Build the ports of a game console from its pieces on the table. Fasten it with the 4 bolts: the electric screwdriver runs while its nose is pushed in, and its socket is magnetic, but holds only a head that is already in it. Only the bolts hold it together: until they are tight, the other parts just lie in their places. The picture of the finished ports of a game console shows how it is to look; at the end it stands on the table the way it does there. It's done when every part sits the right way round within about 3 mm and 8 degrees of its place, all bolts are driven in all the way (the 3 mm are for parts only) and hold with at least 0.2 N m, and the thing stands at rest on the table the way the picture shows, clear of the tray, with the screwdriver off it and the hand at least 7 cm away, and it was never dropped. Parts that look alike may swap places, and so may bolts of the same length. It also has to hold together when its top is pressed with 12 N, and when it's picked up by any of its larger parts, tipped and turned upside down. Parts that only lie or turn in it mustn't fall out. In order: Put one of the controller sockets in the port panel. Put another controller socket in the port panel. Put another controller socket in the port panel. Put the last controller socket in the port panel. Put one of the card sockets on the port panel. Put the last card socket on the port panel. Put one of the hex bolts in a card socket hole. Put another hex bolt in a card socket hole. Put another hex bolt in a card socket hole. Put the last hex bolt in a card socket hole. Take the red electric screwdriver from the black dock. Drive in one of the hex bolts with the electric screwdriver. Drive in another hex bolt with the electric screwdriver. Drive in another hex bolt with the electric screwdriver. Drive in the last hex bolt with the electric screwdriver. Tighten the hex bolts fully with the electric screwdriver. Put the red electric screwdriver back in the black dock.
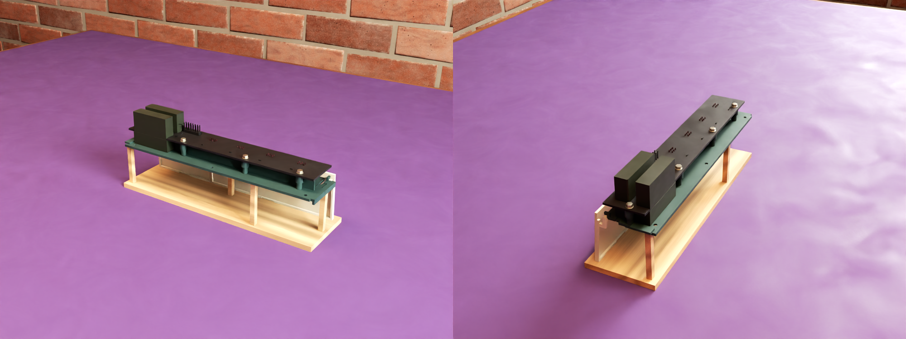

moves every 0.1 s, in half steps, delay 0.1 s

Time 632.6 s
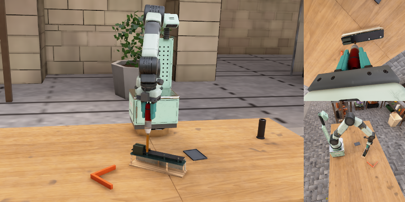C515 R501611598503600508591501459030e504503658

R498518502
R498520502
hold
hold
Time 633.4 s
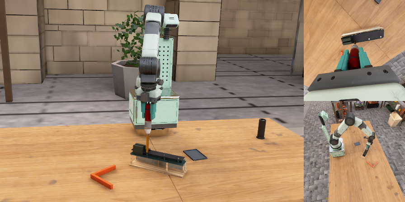C515 R501611598503600508591501459030e504503658

hold
R498520502
hold
hold
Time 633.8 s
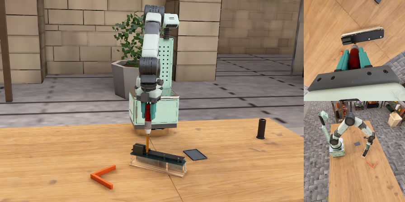C515 R501611598503600508591501459030e504503658

hold
hold
hold
hold
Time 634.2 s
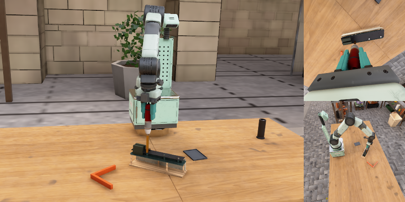C515 R501611598503600508591501459030e504503658

hold
R498520504
hold
hold
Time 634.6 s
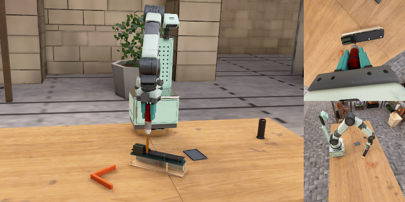C515 R501612598503600507591500460030e504503658

hold
hold
hold
hold
